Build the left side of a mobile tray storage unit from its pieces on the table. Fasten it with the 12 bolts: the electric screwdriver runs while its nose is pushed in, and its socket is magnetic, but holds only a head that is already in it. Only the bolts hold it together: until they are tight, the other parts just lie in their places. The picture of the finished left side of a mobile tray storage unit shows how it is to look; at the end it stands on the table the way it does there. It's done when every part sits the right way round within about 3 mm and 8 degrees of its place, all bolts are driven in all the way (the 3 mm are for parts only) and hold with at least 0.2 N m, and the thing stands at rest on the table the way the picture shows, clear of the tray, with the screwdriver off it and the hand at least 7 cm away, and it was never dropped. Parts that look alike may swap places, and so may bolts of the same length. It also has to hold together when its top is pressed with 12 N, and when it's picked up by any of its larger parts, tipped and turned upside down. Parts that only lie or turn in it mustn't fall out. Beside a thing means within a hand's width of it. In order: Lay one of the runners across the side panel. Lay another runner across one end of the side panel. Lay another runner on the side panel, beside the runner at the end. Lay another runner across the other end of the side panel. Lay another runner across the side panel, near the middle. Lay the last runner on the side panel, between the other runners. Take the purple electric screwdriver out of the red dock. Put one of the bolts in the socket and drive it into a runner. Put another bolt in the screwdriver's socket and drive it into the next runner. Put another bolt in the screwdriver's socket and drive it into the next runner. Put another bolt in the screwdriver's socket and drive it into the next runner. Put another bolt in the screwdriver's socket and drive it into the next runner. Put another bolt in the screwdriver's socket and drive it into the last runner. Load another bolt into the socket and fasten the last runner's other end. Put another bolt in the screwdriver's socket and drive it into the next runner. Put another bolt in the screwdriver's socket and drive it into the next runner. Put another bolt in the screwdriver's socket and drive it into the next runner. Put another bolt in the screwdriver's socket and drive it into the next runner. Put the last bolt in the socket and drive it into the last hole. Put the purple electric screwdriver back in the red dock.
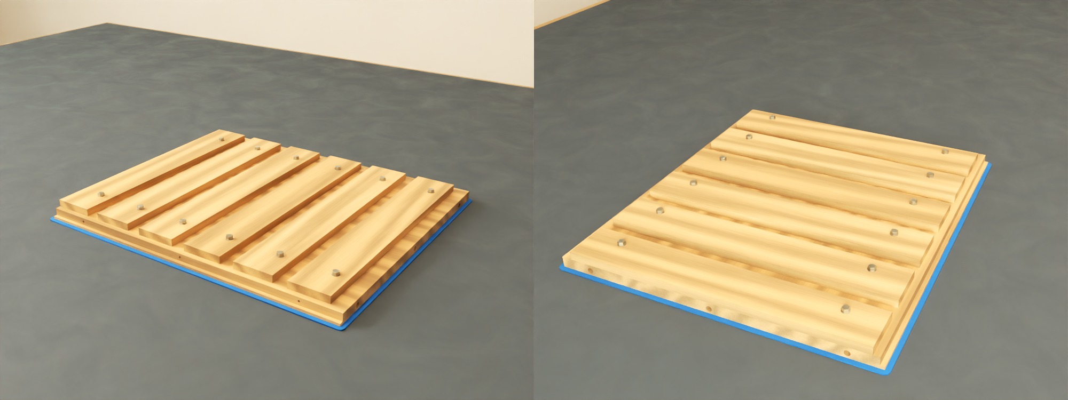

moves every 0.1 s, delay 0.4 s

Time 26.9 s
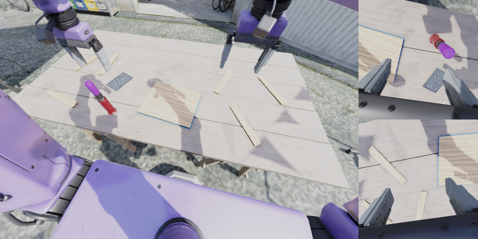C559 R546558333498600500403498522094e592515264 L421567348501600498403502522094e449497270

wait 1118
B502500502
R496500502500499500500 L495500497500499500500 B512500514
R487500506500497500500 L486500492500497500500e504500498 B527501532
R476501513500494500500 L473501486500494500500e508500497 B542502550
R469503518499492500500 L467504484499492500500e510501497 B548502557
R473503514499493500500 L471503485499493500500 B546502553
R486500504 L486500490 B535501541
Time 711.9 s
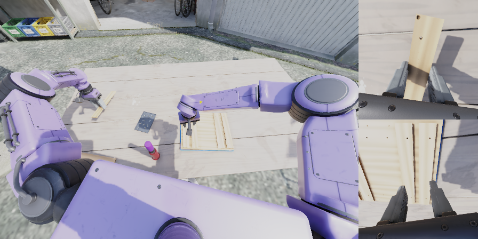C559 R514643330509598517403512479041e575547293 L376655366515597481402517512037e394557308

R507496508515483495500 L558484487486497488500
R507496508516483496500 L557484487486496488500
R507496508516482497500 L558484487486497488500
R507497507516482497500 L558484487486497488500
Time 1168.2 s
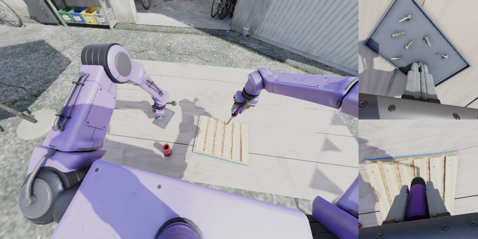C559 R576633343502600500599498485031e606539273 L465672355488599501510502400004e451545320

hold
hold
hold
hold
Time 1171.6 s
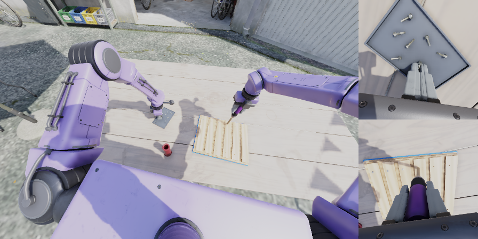C559 R576633343502600500599498485031e606539273 L465672355496600502510502401004e446544321

R500505500
R500506500 L500498499
L501489499500501499500e493492498
R500505500 L509483498500503494500
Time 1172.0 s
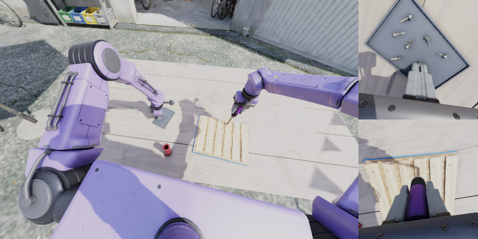C559 R576633343502600500599499485031e606539274 L465672356496600502510502401002e446544321

L524481495500509482500
L541486490499514470500
L553489487499518461500
R500504501 L558490486497519456500
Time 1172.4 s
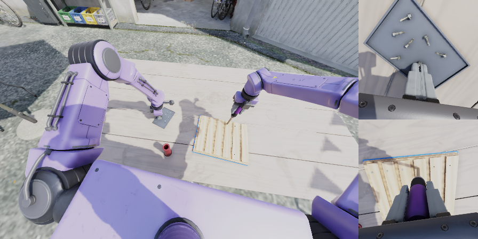C559 R576634343502600500599498485031e606540274 L465670355497600502510502401002e445542320

L558488486495519455500
L556486486493519455500
R501504500 L553485486491518455500
L552485485488518456500e490582491
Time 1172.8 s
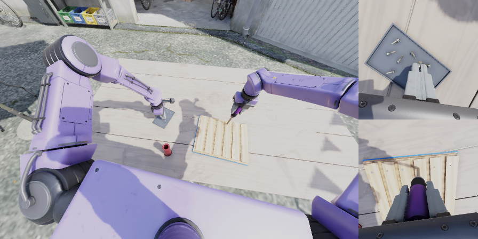C559 R576634343502600501599498485031e606540274 L478666352528596499494500400002e422549321

R501505500e499500501 L551484484485518456500
L549484483483518458500
L543485484483516463500
L535488487485513470500
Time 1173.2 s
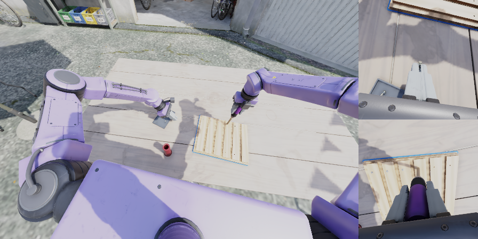C559 R576634343502600500599498485031e606540274 L497661346569570480472500404002e409574318

L525492491489509479500
L516495494493506486500
L509498496496503493500
R500505500
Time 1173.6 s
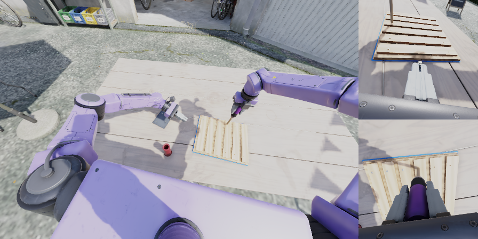C559 R576634343502600500599498485031e605540275 L512656341585529455453499412002e421595317

hold
L500500501
hold
hold
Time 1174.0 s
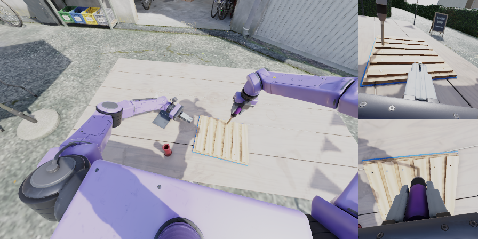C559 R576634343502600500599498485031e605540275 L517655339584511447447500415002e428600317

hold
hold
R501505500
hold
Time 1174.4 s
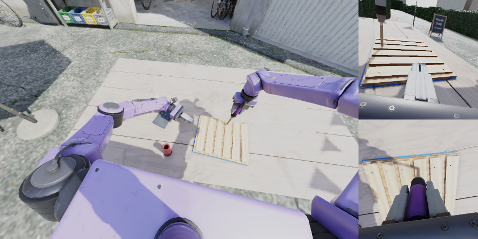C559 R576634343502600500599498485031e605540275 L517655339584511447447500415002e428600317

hold
hold
hold
R500505500
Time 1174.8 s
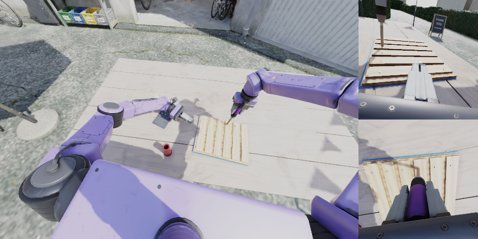C559 R576635343502600500599498485031e605540275 L517655339584511447447500415002e428600317

hold
hold
hold
R501505500
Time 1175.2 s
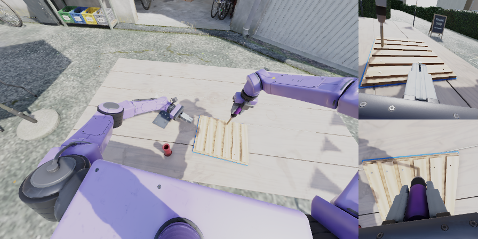C559 R576635343502600500599498485031e605540275 L517655339584511447447500415002e428600317

hold
hold
hold
hold
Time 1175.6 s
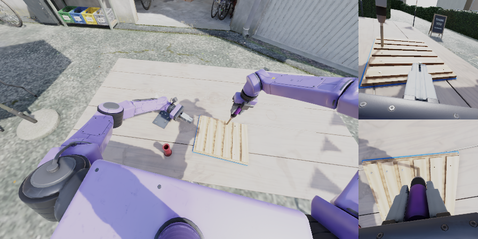C559 R576635343502600500599498485031e605540275 L517655339584511447447500415002e428600317

hold
hold
hold
hold
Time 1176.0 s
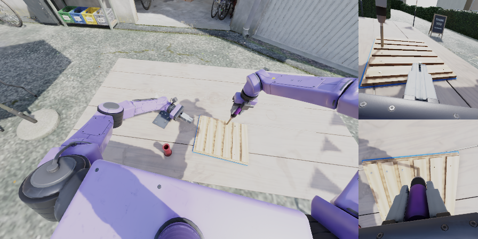C559 R576635343502600500599498485031e605540275 L517655339584511447447500415002e428600317

hold
hold
hold
hold
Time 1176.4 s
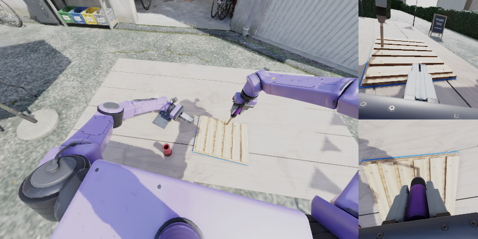C559 R576635343502600500599498485031e605540275 L517655339584511447447500415002e428600317

hold
hold
hold
hold
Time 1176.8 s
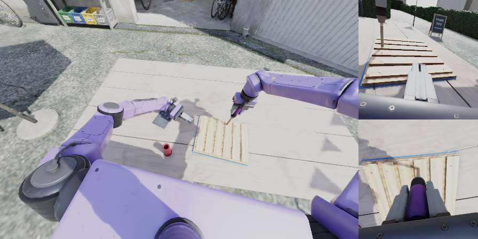C559 R576635343502600500599498485031e605540275 L517655339584511447447500415002e428600317

hold
hold
hold
hold
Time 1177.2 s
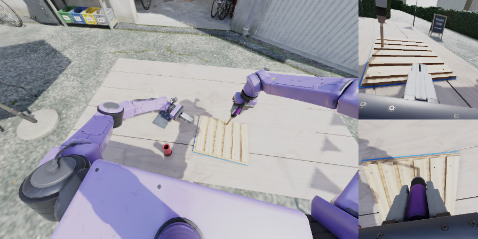C559 R576635343502600500599498486030e605540275 L517655339584511447447500415002e428600317

hold
hold
hold
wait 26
R501503500
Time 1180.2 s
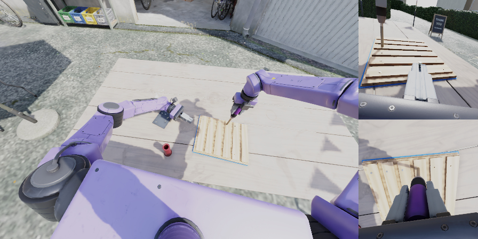C559 R576635343502600500599498485030e605540275 L517655339584511447447500415002e428600317

R500501500
R500497500
R499492500
R495484500
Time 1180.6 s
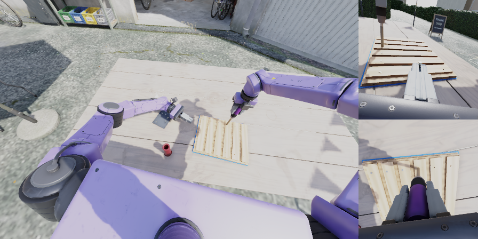C559 R576635343502600500599498485030e605540275 L517655339584511447447500415002e428600317

R486475499
R470472498
R454474496
R444478496
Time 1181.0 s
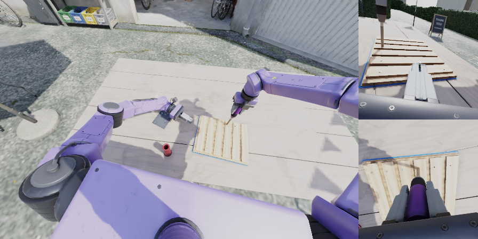C560 R575633342502600500599498485030e605539274 L517655339584511447447500415002e428600316

R440479497
R440479496
R440478496
R440478496
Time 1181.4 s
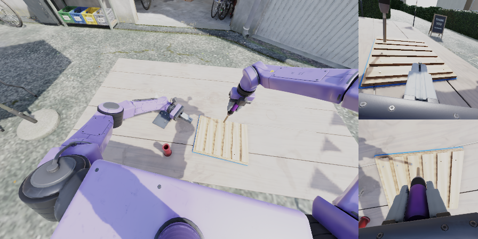C559 R563625342502600501599498485030e600534275 L517655339584511447447500415002e428600316

R440479496
R441480497
R445481496e465492509
R452483497
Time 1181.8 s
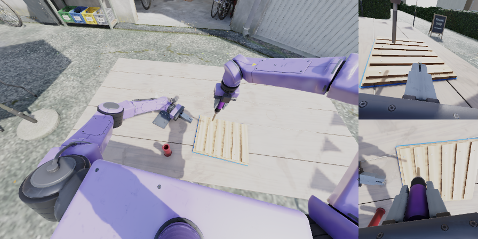C559 R543618341502600500599498485030e591531279 L517655339584511447447500415002e428600316

R461485497
R472489498
R482492498
R491496499
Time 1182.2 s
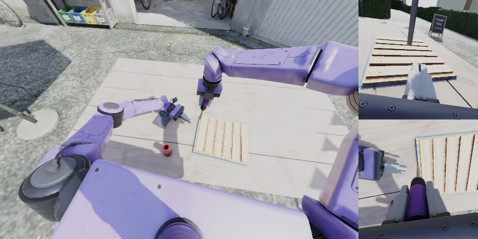C560 R524611340502600500599498485030e580528282 L517655339584511447447500415002e428600316

hold
hold
hold
hold
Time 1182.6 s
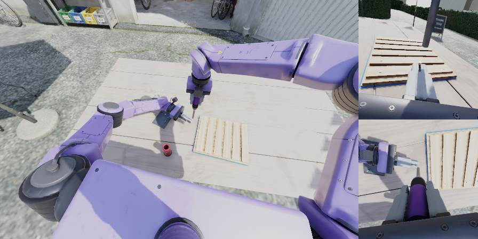C560 R517608339502600500599498485030e575527283 L517654339584511447447500415002e428600316

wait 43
R500501500
R501504500
R501509501
R501514502
R501516503
R501515503
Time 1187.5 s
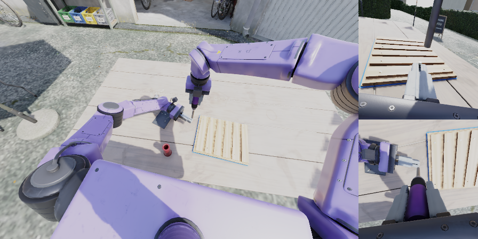C559 R516609339502600500599498485030e575527283 L517654339584511447447500415002e428600316

R501511502
R500509500
R500507499
R500506499
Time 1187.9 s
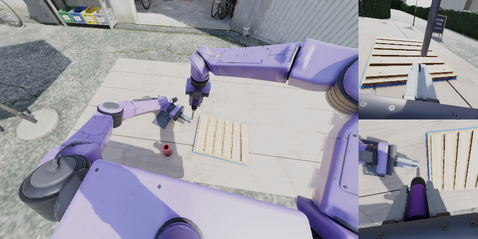C559 R517613340502600500599498485030e574530285 L517654339584511447447500415002e428600316

hold
R500505500
hold
hold
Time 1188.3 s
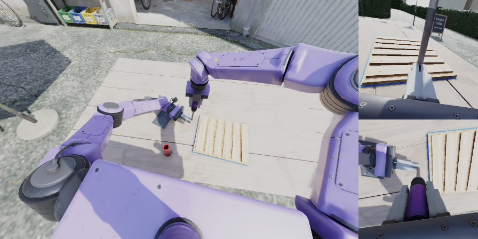C559 R517616340502600500599498485030e574531286 L517655339584511447447500415002e428600316

hold
hold
R501501499
R501500499
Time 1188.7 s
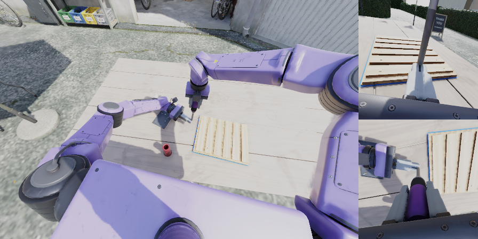C559 R517617340502600500599498485030e574531286 L517655339584512447447500415002e428600316

R501498499
R500498499
hold
hold
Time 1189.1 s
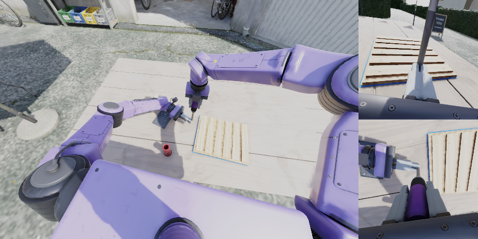C559 R517617340502600500599498485030e574531286 L517655339584511447447500415002e428600316

R500499500
hold
hold
hold
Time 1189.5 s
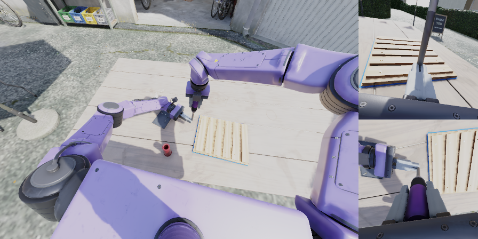C559 R517616340502600501599498485030e574531286 L517654339584511447447500415001e428600316

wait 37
L500499500500500500518
L500500500
hold
hold
hold
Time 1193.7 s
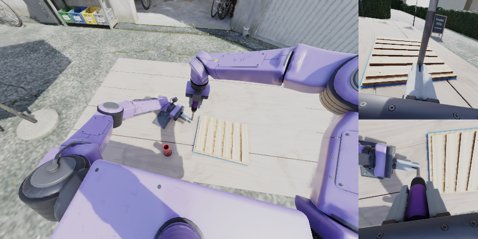C559 R517616340502600500599498485030e574531286 L517654339584511447447500415002e428600316

R501494499 L495499502
R502486499 L487499507501501501500
R514485499 L476501513506503508500
R530491498 L468505516513507518500
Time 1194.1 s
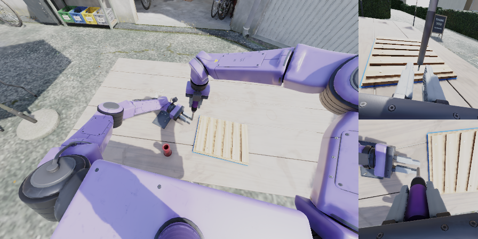C559 R517616340502600500599498485030e574531286 L517655339584511447447500415020e428600316

R548501498 L463509517520510527500e486462512
R559508498 L462512519525512532487
R564511499 L461513520528513534500
R564512499e535502483 L458512522530514534500
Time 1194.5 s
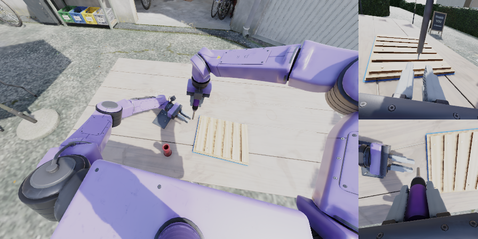C559 R521613340502600501599498485030e578529284 L511655342582520446445500417020e427596317

R563511499 L457511522531514533500
R562511499 L456510523533514532500
R561511498 L457509524534514530500e497455502
R562512498 L457507526536514529500
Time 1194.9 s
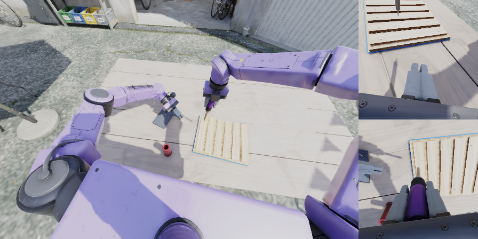C559 R540617340501600500599499485030e590530279 L498659349558563448433501426004e423582321

R561512497 L458505527536514527500
R561513497 L458504528537514526500e507459498
R556512498 L462503526535512523500
R549510499 L468501523532511519500
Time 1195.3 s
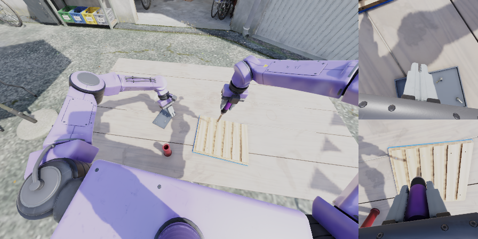C559 R561621339501600500599499485030e601532273 L483663357524593472422502438004e422567323

R538507499 L476500517525509514500
R526505499 L483500512518507509500
R515502499 L490500506510504505500
L495500503
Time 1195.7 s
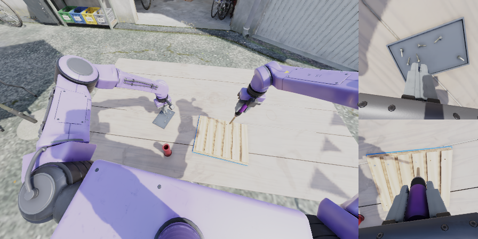C559 R580625339501600500599499485030e609535267 L470664366496599511413502451004e425554322

hold
hold
hold
hold
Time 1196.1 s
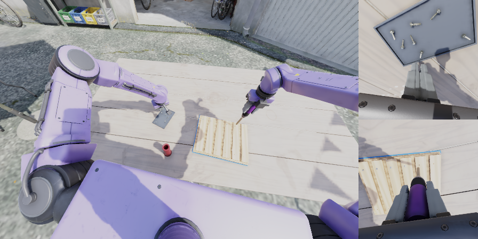C559 R588626339502600500599498485030e611537265 L466664369489596527410502457004e428549322

hold
hold
hold
hold
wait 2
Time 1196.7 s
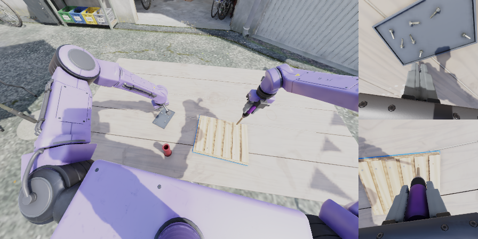C559 R588626339502600500599498485030e611537265 L466664369489596527410502457004e428549322

hold
hold
hold
hold
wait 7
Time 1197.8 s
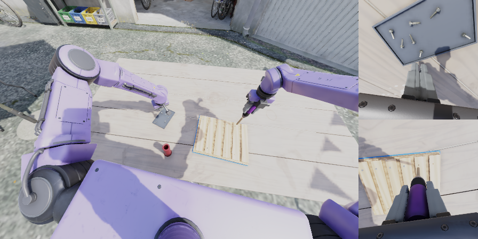C559 R588626339502600500599498485030e611537265 L466664369489596527410502457004e428549322

hold
hold
hold
hold
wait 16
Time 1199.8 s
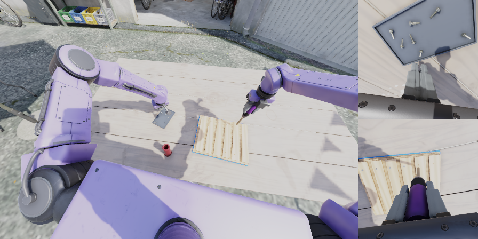C559 R588626339502600500599498485030e611537265 L466664369489596527410502457004e428549322

hold
hold
hold
hold
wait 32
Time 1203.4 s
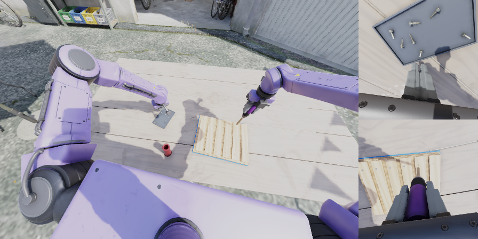C559 R588626339502600500599498485030e611537265 L466664369489596527410502457004e428549322

hold
hold
hold
hold
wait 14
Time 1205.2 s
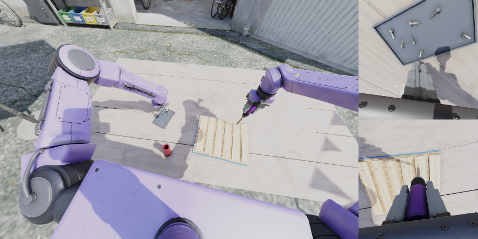C559 R588626339502600500599498485030e611537265 L466664369489596527410502457004e428549322

hold
hold
hold
hold
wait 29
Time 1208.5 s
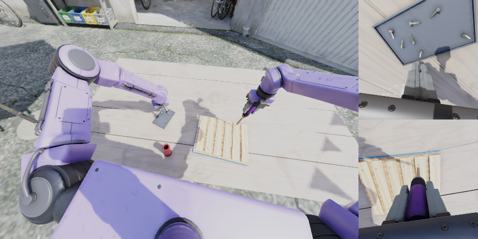C559 R588626339502600500599498485030e611537265 L466664369489596527410502457004e428549322

hold
hold
hold
hold
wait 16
